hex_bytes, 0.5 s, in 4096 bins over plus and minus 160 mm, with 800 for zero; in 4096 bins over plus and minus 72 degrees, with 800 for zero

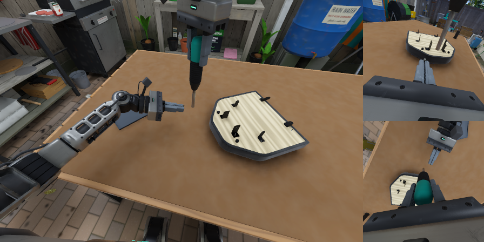R 41 175 362, -1 100 -1, -64 0 77, 35. L -3 381 384, 96 25 10, 11 -1 -99, 2. Base. Head 4 50. Camera 486, 0 77 64, 100 0 0

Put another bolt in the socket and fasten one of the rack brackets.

79394A84A800800800C5D83480B8B97FB81280AFFF800800800800800
